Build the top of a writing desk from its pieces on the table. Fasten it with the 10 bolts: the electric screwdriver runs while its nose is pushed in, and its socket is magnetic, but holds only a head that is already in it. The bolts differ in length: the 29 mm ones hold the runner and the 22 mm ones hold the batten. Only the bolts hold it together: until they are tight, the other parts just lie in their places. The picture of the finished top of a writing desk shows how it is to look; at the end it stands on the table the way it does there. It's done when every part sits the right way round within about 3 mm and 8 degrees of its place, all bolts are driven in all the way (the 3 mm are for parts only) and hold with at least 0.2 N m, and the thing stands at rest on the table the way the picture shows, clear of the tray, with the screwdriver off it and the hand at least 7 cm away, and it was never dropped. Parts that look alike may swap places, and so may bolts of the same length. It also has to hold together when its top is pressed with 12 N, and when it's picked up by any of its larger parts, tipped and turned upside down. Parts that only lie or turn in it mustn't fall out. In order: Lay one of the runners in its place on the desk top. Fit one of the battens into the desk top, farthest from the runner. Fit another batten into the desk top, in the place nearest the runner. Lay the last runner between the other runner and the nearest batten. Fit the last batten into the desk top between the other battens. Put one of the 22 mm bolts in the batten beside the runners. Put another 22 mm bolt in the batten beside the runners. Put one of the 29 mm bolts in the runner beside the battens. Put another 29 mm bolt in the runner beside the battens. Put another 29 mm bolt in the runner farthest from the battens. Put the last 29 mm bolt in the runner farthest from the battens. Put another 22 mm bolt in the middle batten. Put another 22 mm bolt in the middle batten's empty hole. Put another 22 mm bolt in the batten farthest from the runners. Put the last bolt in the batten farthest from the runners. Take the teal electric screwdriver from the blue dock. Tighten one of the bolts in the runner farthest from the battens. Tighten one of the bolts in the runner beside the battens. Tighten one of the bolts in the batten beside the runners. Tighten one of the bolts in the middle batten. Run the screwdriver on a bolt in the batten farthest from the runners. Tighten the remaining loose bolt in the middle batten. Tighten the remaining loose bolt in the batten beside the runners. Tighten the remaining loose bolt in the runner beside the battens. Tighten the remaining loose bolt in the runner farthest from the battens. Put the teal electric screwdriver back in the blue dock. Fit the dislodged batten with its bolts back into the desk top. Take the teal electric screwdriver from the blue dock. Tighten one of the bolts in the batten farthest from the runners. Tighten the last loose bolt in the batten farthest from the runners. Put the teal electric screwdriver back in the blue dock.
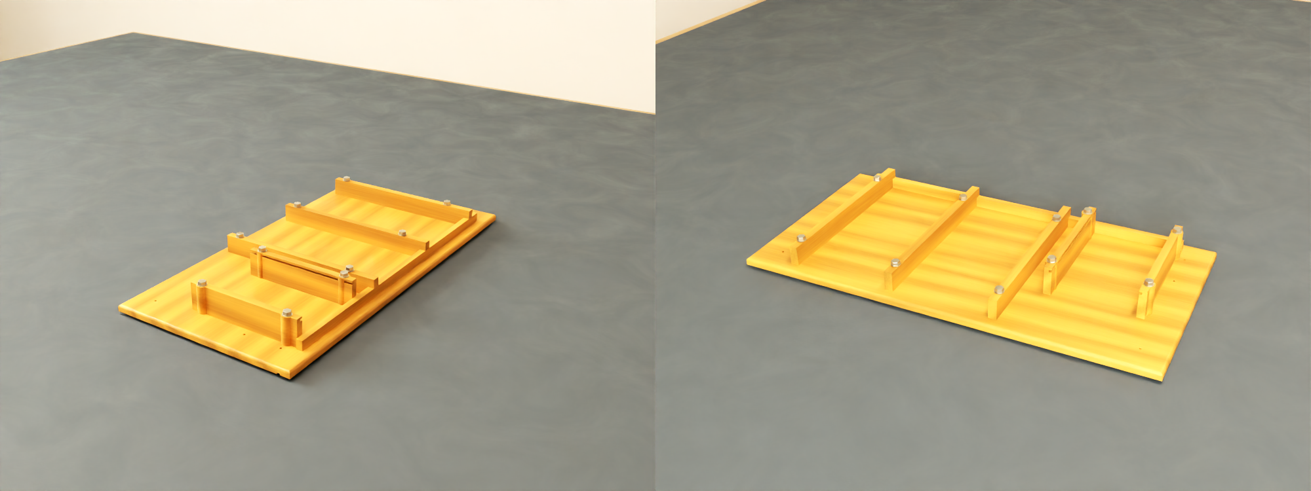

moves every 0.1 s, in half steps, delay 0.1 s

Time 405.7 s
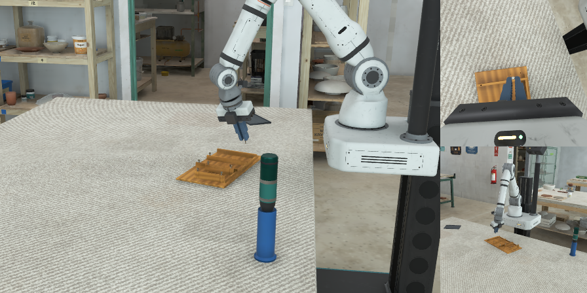C517 R518632678528591530589486457006e548496668

R488512413518474513500
R490514428515478510500
R492516449510486506500
R494514469506492503500
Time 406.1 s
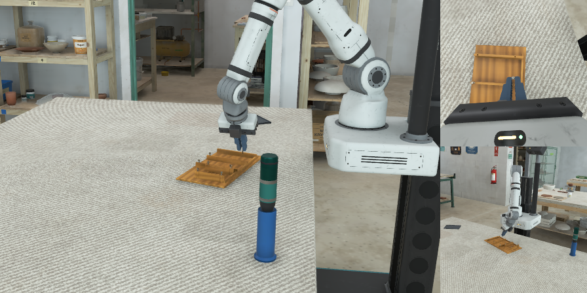C517 R515635660514588546596499474006e548500648

R497512486504496503500
R499510498
hold
hold
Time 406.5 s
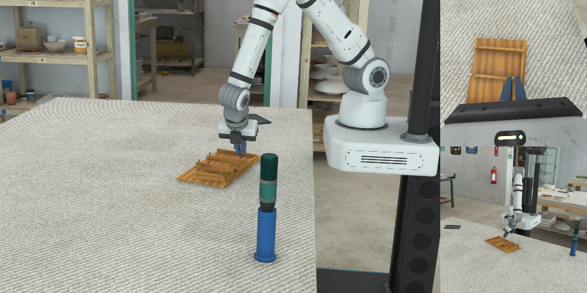C517 R514637659512587548597501475006e548501646

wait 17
R499502498
R496504497
R496504500
R498504501
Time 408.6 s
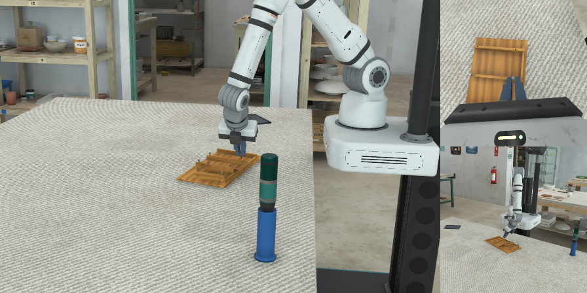C517 R514637658512587548597500475006e547502646

R500504500
R499504498
R499504498
R500504500
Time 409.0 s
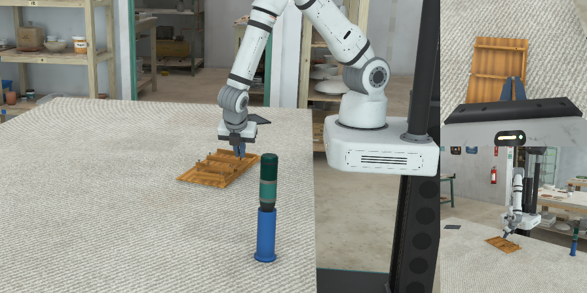C517 R514638658512587548597500475006e546502646

R500506500
R500510500
R500500500500500500500
hold
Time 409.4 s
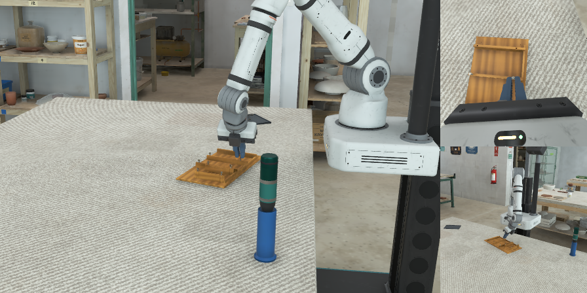C517 R514638658512586549597501475006e546503645

hold
hold
hold
hold
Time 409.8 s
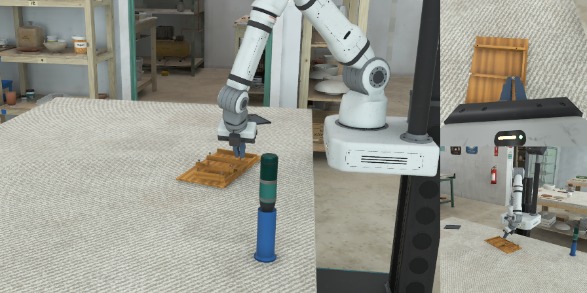C517 R514638658512587549597501475006e546503645

hold
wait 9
R500498500
R500496500
hold
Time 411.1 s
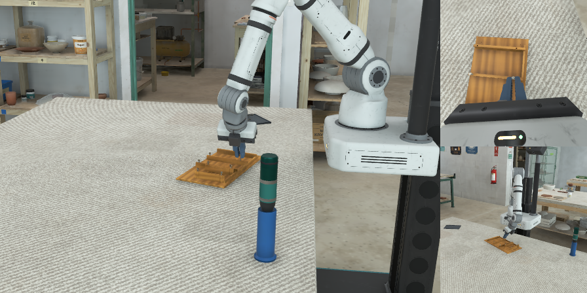C517 R514638658512587549597501475006e546502645

R501498502
R499500503
hold
R500504500
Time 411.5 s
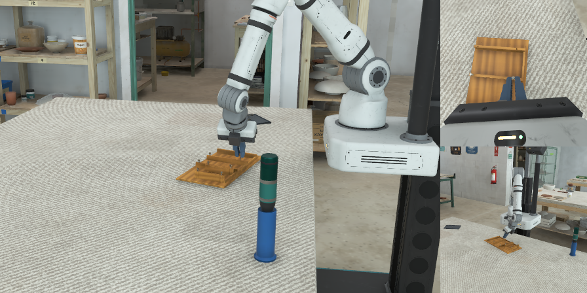C517 R514638659512587549597501475006e546502646

hold
R500504500
R500504500
R500506500
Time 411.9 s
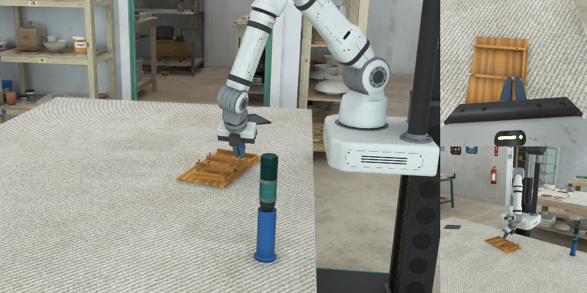C517 R514639659512587549597501475006e546503645

R500506500
R502508499
R502510499
R502510499
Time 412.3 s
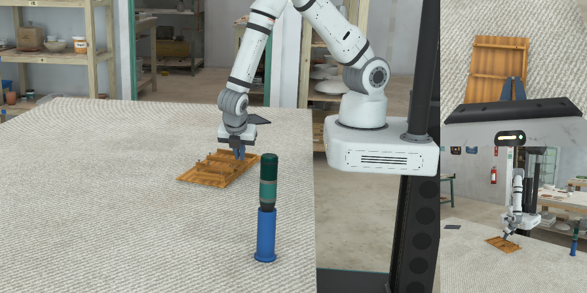C517 R514640659512587549597501475006e545504645

R500508500
R500506500
R500504500
R501502502
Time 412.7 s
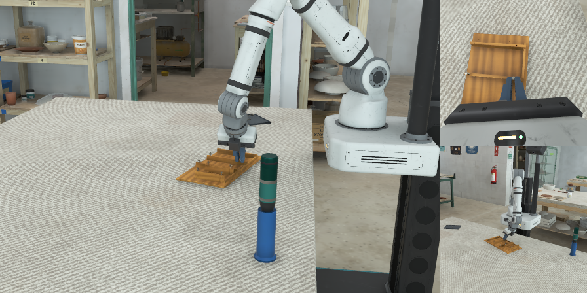C517 R514642659512587549597501475006e544505644

R501502502
hold
R497502499
hold
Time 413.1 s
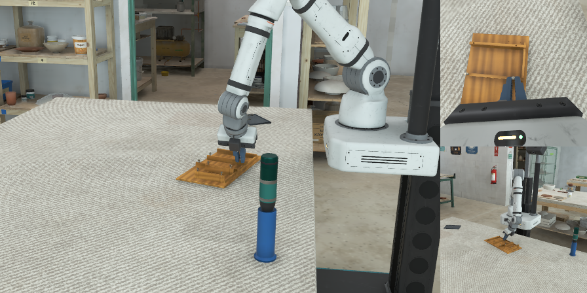C517 R514642659512587549597500475006e544505644

R499500498
hold
R502502499
hold
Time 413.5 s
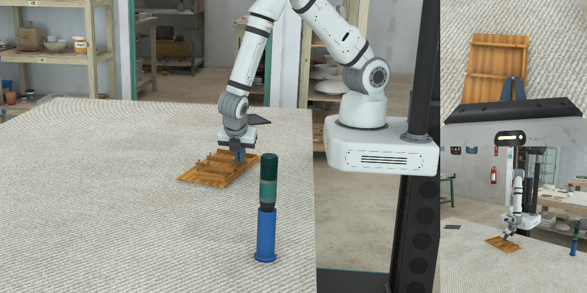C517 R514642659512586549597501475006e544505644

R500502500
hold
hold
hold
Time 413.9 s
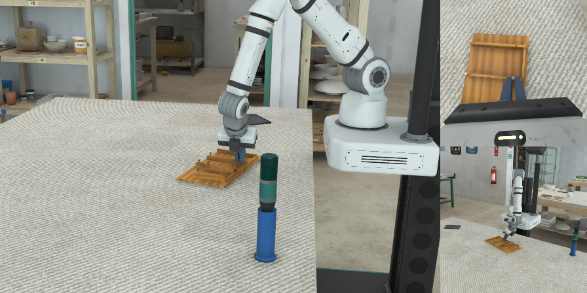C517 R514642659512586549597501475006e544505644

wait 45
R500500500
R499500498498500501514
R499498498500500500505
R499498498500500500500
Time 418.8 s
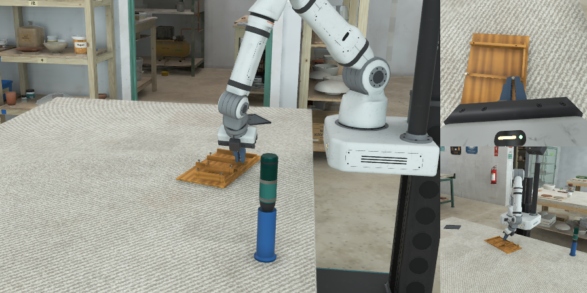C517 R514642659512587548597501475008e544505644

R500500500
hold
hold
hold
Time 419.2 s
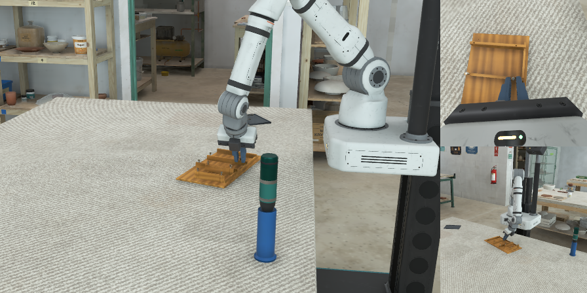C517 R514642658512587549597501475011e544505644

R500492500
R500484500
R500480500
R498482501
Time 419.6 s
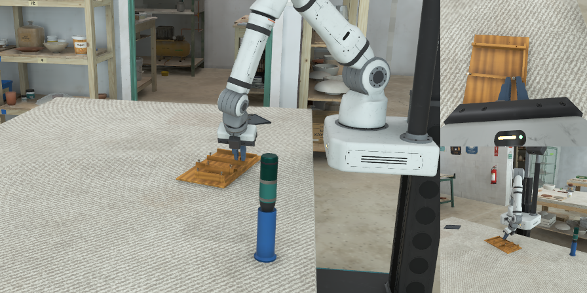C517 R514640658512587549597501475011e545504645

R498484501
R498484501
R503482510497502499500
R505480522495506496500
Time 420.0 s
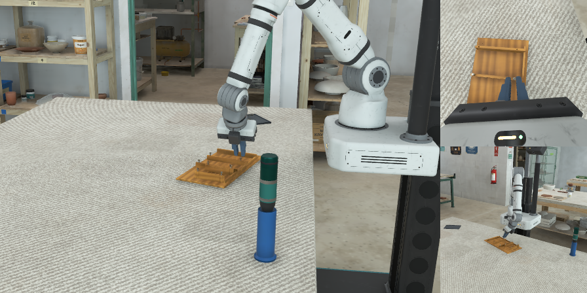C517 R514636659512587548597500475011e548501647

R510482543491512491500
R515486560485518490500
R516490578482524487500
R517494589480526484500
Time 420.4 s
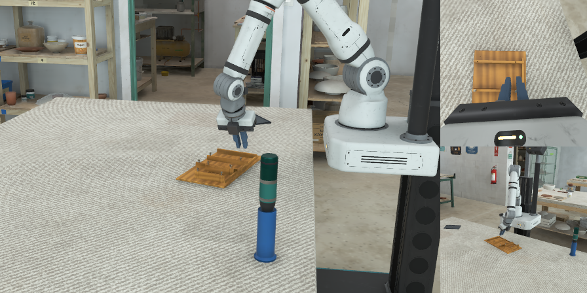C517 R517633671524590537593490463011e548497659

R518498595477528483500
R521496596475528484500
R522498593475528489500
R520504590473528492500
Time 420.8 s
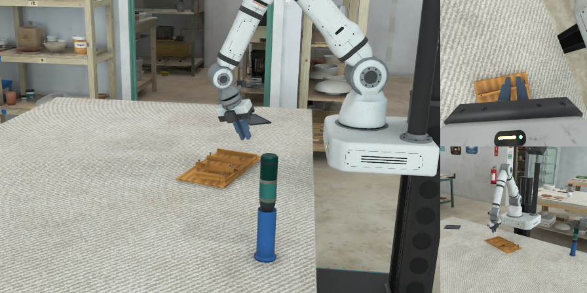C517 R521633689538591517583474450011e546497674

R518504591471526498500
R515502592470526503500
R513500593469526506500
R508500594470526508500
